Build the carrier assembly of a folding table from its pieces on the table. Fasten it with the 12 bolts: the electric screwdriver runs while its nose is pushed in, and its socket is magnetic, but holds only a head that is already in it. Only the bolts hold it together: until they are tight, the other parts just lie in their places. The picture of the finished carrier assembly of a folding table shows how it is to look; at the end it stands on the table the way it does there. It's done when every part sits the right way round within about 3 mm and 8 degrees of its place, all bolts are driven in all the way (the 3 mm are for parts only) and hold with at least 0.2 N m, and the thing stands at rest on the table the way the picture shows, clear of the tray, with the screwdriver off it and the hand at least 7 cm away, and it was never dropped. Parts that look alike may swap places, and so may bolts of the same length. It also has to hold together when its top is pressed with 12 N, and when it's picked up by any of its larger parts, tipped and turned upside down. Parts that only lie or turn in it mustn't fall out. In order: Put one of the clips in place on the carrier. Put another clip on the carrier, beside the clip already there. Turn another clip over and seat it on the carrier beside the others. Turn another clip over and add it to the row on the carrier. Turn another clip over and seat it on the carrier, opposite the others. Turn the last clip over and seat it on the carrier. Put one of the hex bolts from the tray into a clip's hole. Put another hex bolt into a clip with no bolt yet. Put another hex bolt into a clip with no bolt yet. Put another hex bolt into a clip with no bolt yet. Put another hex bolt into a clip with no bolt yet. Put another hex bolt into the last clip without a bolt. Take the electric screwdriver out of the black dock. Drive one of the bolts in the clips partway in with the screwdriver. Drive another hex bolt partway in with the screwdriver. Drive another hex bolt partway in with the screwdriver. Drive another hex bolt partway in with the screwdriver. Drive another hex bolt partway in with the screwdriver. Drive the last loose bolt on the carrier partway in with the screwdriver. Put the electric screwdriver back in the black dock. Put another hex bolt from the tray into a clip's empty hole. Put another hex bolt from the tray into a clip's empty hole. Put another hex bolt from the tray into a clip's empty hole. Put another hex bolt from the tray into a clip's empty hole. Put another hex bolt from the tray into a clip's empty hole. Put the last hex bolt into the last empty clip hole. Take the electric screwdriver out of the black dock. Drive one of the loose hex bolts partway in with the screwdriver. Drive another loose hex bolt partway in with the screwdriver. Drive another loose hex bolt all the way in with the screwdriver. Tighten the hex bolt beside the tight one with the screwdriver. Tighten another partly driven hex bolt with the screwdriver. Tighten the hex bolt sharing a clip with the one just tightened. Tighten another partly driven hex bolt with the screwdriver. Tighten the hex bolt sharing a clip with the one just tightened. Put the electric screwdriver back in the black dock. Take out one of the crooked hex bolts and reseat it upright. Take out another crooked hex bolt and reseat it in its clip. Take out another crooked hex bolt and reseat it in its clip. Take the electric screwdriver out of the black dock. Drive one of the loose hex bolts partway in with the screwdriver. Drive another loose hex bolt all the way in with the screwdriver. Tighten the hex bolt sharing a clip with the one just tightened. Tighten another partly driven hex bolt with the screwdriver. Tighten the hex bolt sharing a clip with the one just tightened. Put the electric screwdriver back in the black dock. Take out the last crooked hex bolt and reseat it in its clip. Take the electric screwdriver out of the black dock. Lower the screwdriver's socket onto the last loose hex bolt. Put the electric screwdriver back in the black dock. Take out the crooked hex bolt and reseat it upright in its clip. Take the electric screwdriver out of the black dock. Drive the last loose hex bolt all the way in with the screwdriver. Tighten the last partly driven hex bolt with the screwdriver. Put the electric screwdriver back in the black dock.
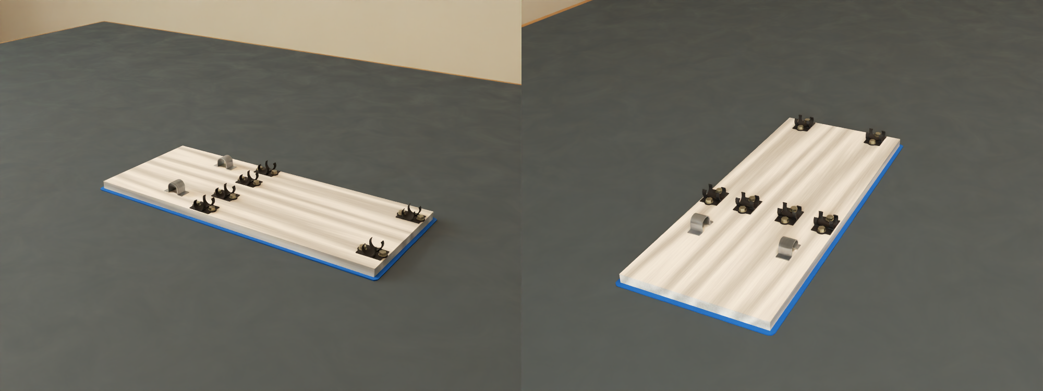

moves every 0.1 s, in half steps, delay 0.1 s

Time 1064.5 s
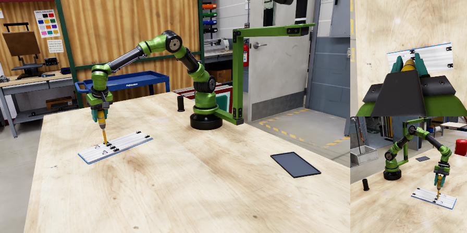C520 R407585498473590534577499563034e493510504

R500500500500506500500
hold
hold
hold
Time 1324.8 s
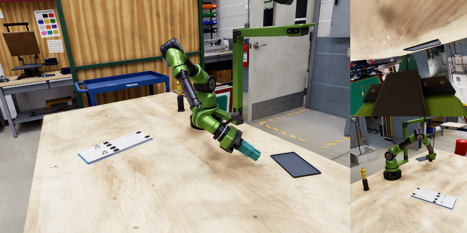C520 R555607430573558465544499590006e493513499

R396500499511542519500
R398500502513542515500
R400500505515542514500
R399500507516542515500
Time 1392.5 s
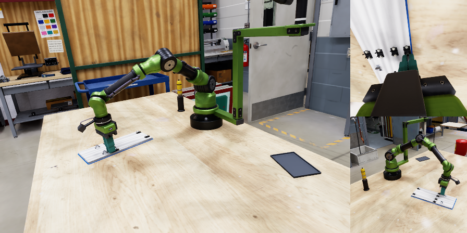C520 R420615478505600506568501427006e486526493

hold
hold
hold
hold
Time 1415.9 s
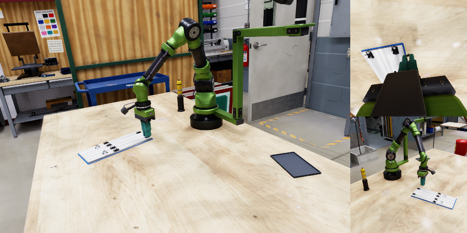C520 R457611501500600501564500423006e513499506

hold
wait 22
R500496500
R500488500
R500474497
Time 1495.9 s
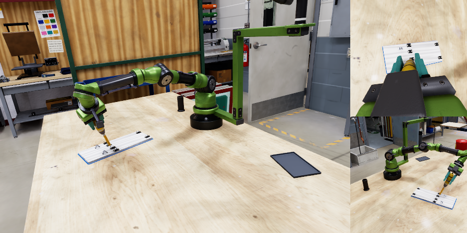C520 R411583479484576563576469557034e483536489

R518494502473500510500
R520496500469500512500
R518498502468500511500
R517498503473500510500
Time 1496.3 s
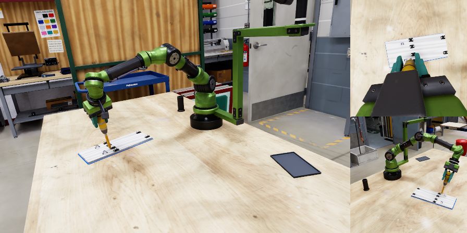C520 R415583480477586545577488562034e492518495

R514500502479498508500
R510500500486498505500
R506498501491500501500
R503498500496500501500
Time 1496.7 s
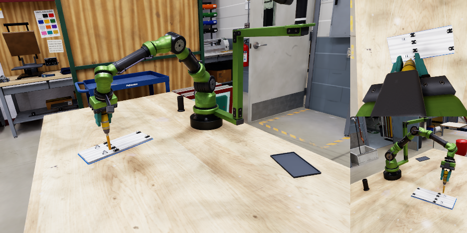C520 R417583480473590534577499564034e496510500

hold
hold
hold
Re509506486
hold
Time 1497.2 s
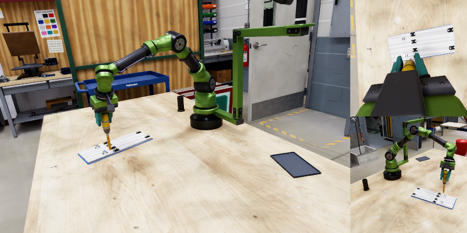C520 R417583480473590534577500563034e497510499

hold
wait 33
R500500500
R501500502
R504500505
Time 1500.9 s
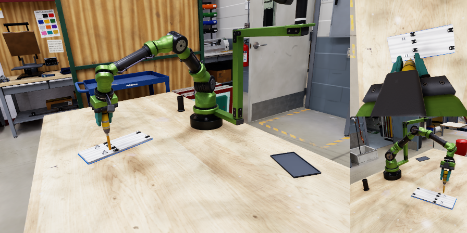C520 R417583480473590534577500564034e498511498

R504500505
R502500503
R502500503
R504500505
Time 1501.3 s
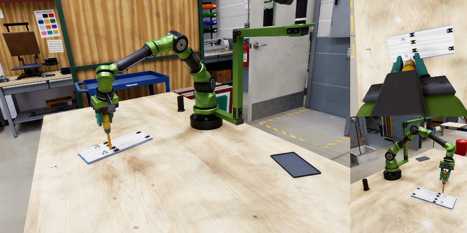C520 R418583481473590534577500563034e498510499

R504500505
R502502503
R502502503
R502500503
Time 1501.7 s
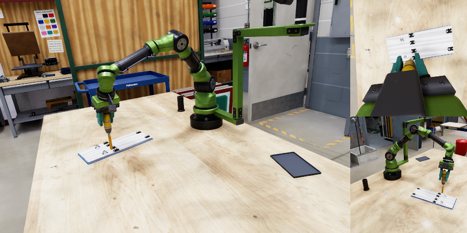C520 R418584482473590534577500564034e499509499

R504498502
R502500503
R504500505
R504500505
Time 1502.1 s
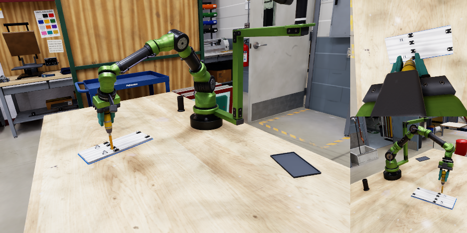C520 R419584483473590534577500564034e499509500

R502500503
R502500503
R502500503
R502500503
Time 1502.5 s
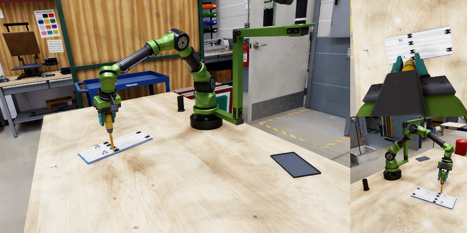C520 R419584484473590534577500564034e500508500

R504502505
hold
hold
hold
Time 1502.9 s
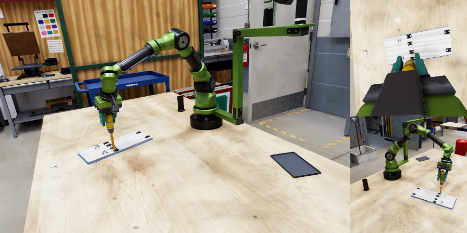C520 R420585484473590534577500564034e500508500

hold
hold
hold
hold
hold
R500498500
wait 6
R502498499500502500500
R502498499500504500500
R502498499500504500500
hold
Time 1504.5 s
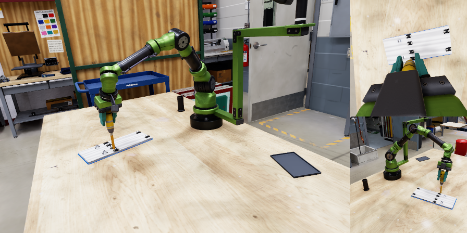C520 R420585484474590534579500562034e500508500

hold
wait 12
R500500500500496500500
R497500500500494500500
R497500500500492500500
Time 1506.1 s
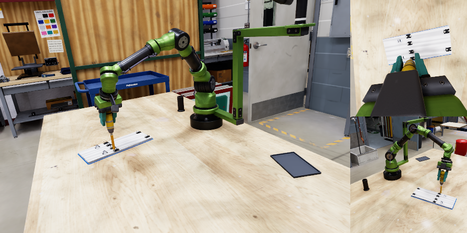C520 R420585484473590534577500564034e500508500

R499498498500494500500
R502498499500496500500
hold
hold
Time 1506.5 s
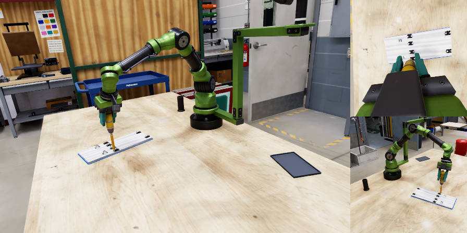C520 R420585484472590533575499566034e500507501

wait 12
R500498500500502500500
R500498500500504500500
R500498500
hold
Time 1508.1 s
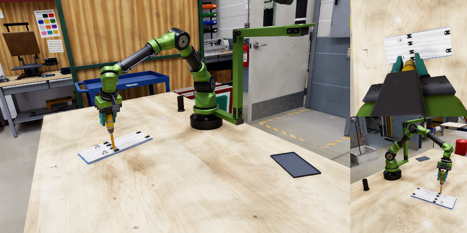C520 R420585484472590533576499565034e500508501

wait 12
R500502500
R500504500
R500506500
R500508500
hold
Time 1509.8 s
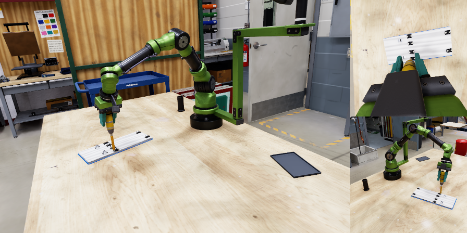C520 R420586484472590533576500565034e500508500

hold
hold
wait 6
R500504497
R500508497
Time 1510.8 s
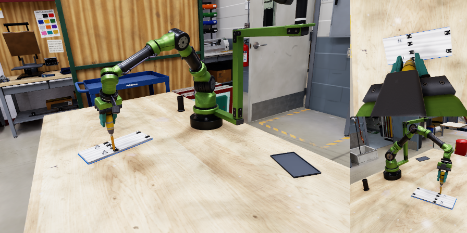C520 R420586484472590534576499565034e500508500

R500512497
hold
hold
R502504496
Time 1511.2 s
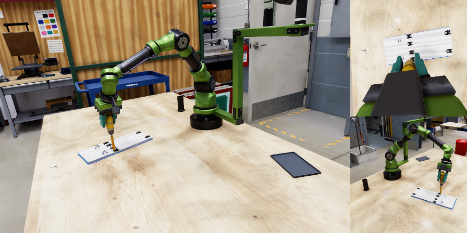C520 R420586484472590534576499565034e500508500

R502502496
hold
R500504497
hold
hold
